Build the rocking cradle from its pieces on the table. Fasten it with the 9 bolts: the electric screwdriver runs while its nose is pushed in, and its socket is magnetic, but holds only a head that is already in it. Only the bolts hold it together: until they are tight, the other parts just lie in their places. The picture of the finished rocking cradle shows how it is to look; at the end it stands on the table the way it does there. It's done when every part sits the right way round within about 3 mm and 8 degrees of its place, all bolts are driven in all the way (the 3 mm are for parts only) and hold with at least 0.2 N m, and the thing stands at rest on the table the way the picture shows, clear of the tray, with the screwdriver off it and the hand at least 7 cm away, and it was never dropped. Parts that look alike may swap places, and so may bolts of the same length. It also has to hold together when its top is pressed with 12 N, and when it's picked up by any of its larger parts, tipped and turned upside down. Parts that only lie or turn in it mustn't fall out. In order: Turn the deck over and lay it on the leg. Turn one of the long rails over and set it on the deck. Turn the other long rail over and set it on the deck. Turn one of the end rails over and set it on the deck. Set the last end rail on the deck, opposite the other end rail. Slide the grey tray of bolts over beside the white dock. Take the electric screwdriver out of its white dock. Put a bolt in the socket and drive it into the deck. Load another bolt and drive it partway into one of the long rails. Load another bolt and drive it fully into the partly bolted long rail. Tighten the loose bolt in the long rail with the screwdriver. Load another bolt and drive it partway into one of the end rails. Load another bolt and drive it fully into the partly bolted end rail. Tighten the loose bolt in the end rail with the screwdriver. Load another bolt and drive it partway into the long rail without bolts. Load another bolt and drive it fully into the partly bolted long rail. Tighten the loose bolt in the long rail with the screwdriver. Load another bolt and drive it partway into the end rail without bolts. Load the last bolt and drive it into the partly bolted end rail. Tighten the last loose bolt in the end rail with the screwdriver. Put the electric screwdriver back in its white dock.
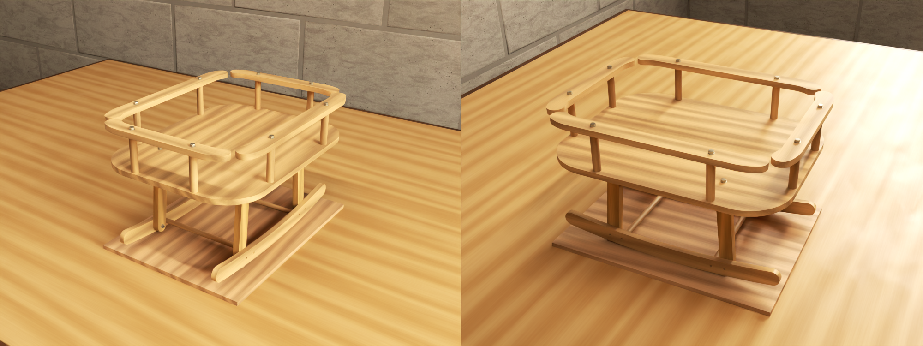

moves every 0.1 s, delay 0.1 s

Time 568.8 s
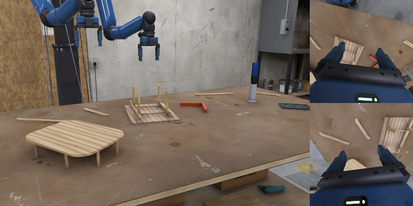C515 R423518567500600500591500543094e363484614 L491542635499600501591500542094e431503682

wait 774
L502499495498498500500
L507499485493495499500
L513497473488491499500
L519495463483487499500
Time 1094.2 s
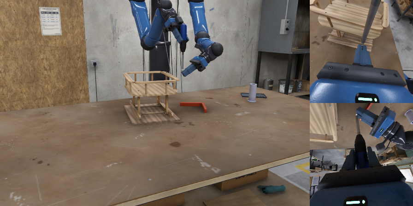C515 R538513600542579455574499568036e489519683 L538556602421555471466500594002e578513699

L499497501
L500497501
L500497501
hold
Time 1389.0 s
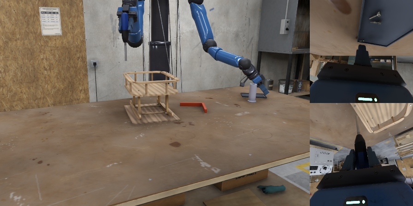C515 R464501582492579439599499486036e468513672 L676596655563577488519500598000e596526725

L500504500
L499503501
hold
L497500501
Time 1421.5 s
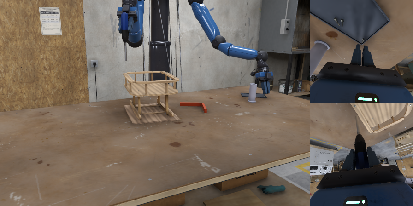C515 R464501582492579439599499486036e468513672 L674595652510594467595500530010e611520724

L500507500
L500506501
L500505501
L500505501
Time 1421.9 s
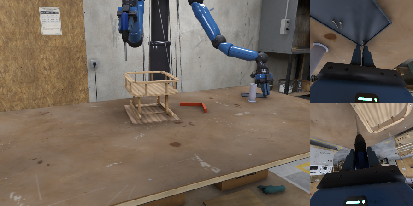C515 R464501582492579439599499486036e468513672 L674598652510594467595500530010e611519723

L500503501
L500503501
L501504501
L501505500
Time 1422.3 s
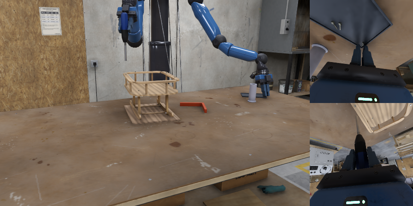C515 R463501582492579439599499486036e468513672 L674599652510594467595500530010e612518723

L501505500500500500490
hold
hold
hold
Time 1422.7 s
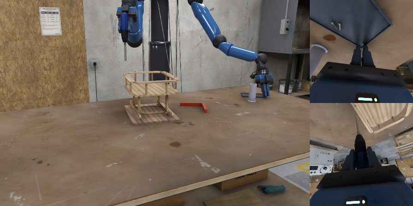C515 R463501583492579439599499486036e468513672 L674599652511594467595499530000e612518723

hold
hold
R501499500 L500500500
hold
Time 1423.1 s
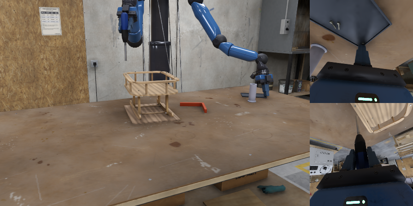C515 R463501582492579439599499486036e468513672 L674599652511594467595499530000e612518723

hold
hold
hold
hold
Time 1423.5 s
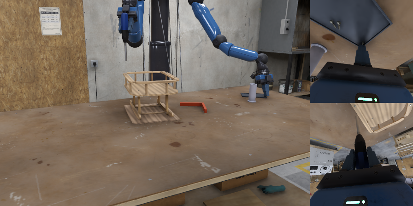C515 R464501582492579439599499486036e468513672 L674599652511594467595500530000e612518723

hold
hold
hold
L501501500500500500514
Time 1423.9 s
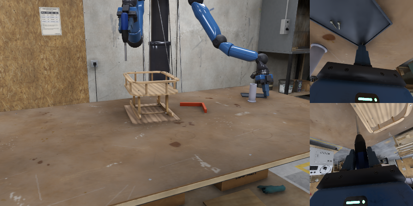C515 R464501582492579439599499486036e468513672 L674599652510594467595500530000e612518723

L501501501500500500510
hold
L500501500
hold
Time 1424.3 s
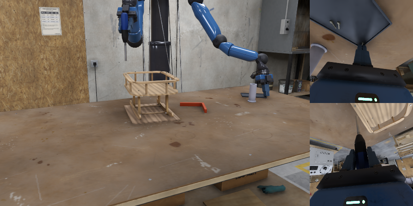C515 R463501582492579439599499486036e468513672 L674599652510594467596500530008e612518723

hold
L500497501
L500490501
L498482500
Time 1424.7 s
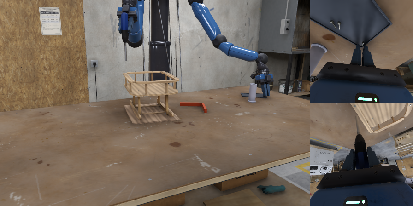C515 R464501582492579439599500486036e469513672 L674598652510594467595500530010e611519724

L493478501499499499500
L484479504498497499500
L472485506496494499500
L465494509495493499500
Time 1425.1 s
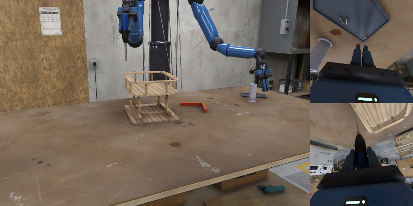C515 R464501582492579439599500486036e468513672 L669589653513593466594499533010e602526730

L465504512496494499500
L473512511497495499500
L486517507498497500500
L496515502
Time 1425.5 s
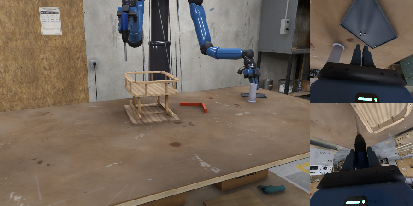C515 R463501582492579439599499486036e468513672 L657591657518591462591499541010e592531738

L500508500
hold
hold
L500499500
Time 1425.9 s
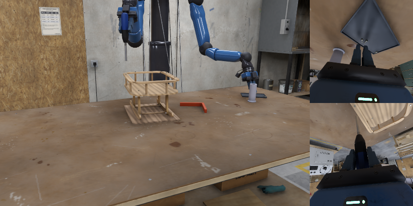C515 R464501582492579439599500486036e469513672 L656595657518591462591500542010e591531738

L500500500
hold
hold
hold
hold
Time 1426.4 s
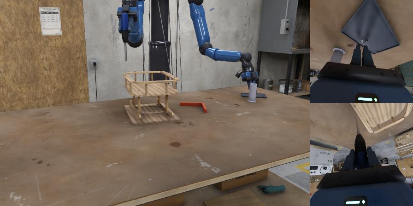C515 R464501582492579439599499486036e468513672 L656595657518591462591500542010e591531738

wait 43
L500501500
L500503499
L500505499
L500505500
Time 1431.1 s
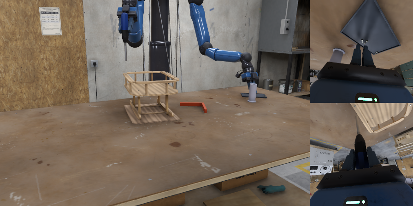C515 R464501582492579439599499486036e468513672 L656596657518591462591500542010e592531738

L500505500
L500505500
L499504500
L499503500
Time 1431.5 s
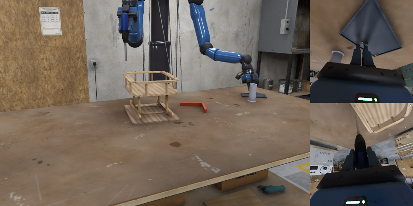C515 R464501582492579439599499486036e468513672 L656599656518591462591500542010e592531737

L500503501
hold
L500504501
L500503501500500500490
L500503501
